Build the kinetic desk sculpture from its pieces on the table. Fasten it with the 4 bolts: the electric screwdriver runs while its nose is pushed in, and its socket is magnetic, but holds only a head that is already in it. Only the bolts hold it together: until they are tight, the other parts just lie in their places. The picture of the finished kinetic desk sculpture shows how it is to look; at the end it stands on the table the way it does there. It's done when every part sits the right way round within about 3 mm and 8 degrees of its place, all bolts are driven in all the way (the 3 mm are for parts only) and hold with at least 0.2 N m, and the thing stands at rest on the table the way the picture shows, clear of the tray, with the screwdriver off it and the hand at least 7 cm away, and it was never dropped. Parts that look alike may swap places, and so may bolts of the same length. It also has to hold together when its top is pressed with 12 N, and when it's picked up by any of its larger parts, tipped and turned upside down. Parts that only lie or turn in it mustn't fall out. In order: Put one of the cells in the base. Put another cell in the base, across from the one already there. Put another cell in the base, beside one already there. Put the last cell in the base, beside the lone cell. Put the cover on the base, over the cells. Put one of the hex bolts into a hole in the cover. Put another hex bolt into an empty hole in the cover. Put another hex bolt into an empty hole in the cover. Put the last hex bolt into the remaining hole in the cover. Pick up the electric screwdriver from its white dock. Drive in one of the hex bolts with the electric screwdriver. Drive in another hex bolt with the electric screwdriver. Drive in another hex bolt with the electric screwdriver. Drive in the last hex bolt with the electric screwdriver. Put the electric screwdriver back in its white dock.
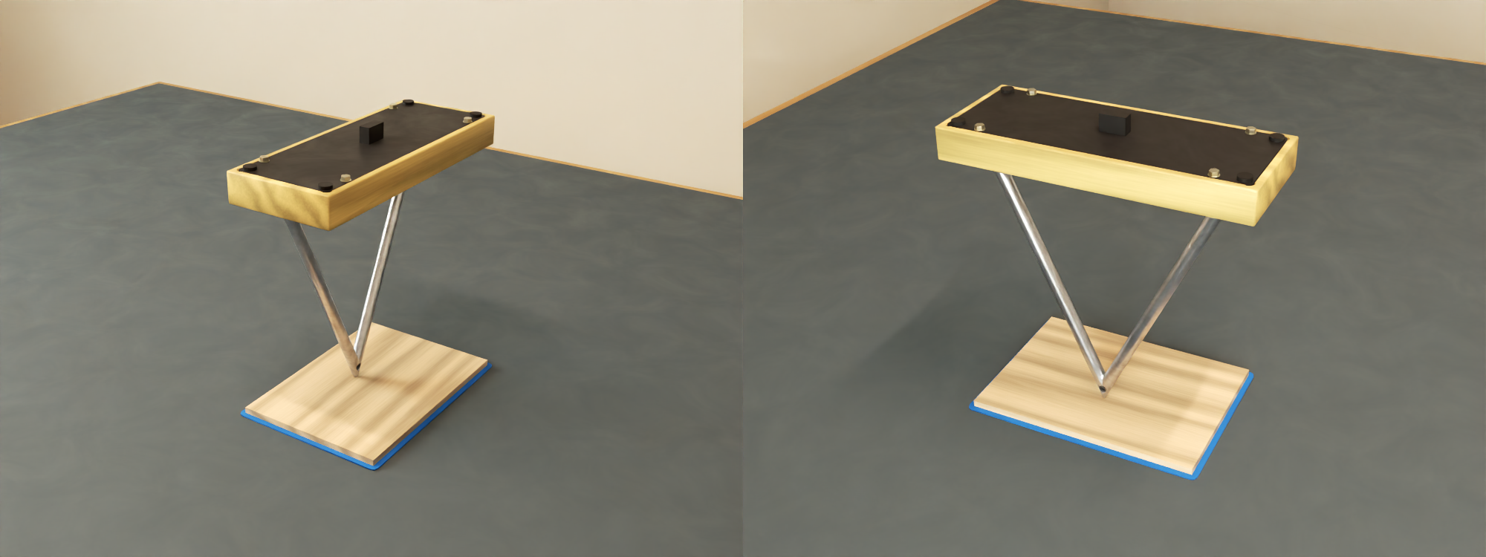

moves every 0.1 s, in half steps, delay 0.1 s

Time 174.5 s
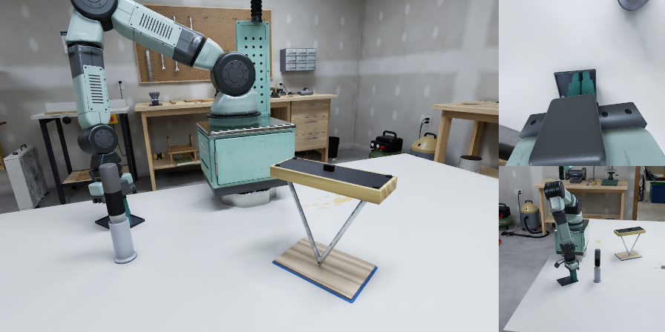C517 R413591415515599492454500411006e408454439

R502486501
R501460498499500497500
R501432496496498494500
R504412495497496491500
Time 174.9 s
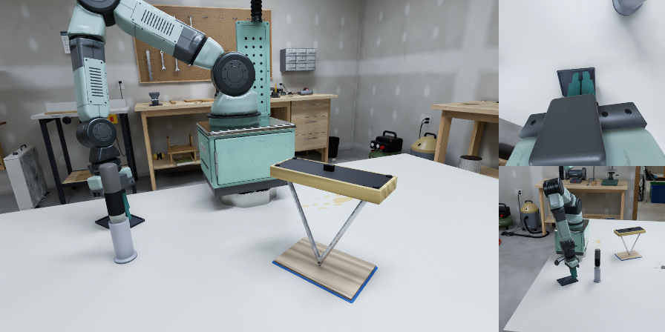C517 R413582414517598491454500411006e410447445

R509404492495496490500e535440560
R513398485495496490500
R520400477496494488500
R525402470496492488500
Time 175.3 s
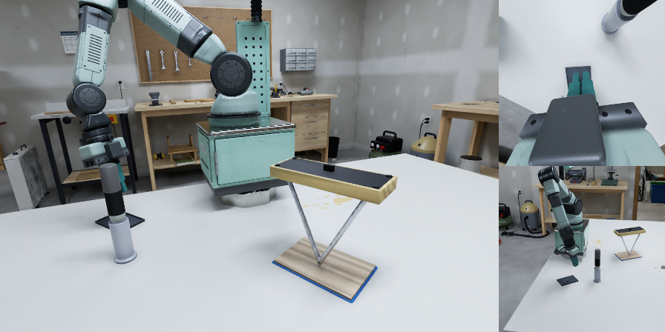C517 R416560411525596489458500409006e419434456

R528406467496492488500
R534408461496490488500
R541412452496490488500
R552418445496490488500
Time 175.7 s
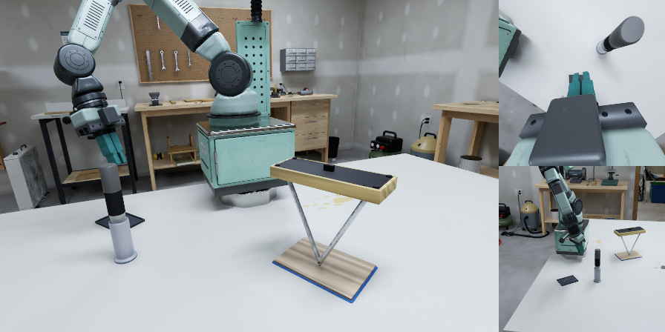C517 R423540403533594488464500407006e429425459

R559428448496490488500
R568438447496488488500
R576446447496488488500
R582454449496488488500
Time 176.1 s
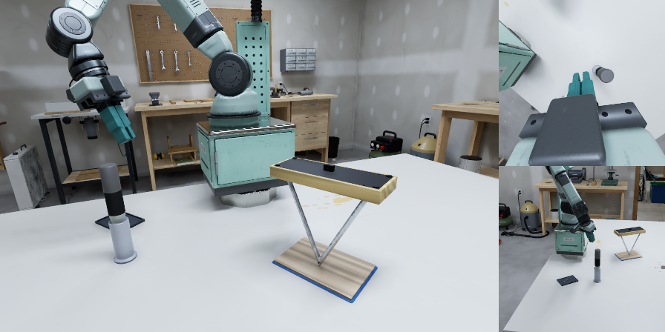C517 R440525390542590488473500404006e435420457

R587460455496486488500
R593466461498486487500
R598472465497486489500e506498481
R598480471497486489500
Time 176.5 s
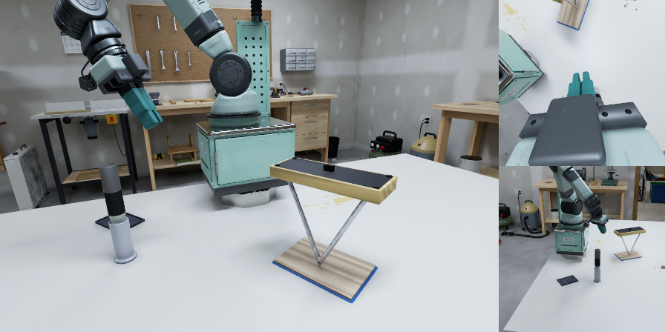C517 R461518382551586492484500401006e439419452

R603486475498484487500
R603494481498484487500
R603500488497484489500
R604504497499484489500
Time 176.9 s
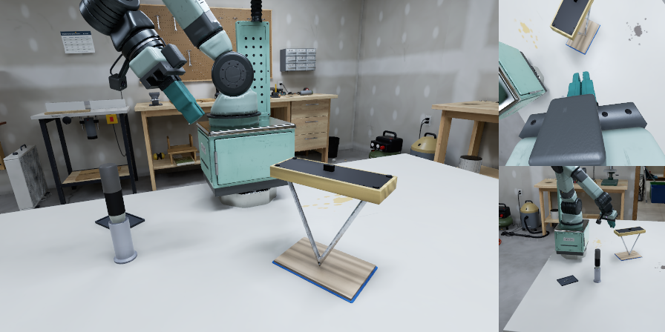C517 R481517378558581497495500400006e438420445

R604510503499484489500
R604514509500484487500
R604518515500482487500
R600524522500482487500
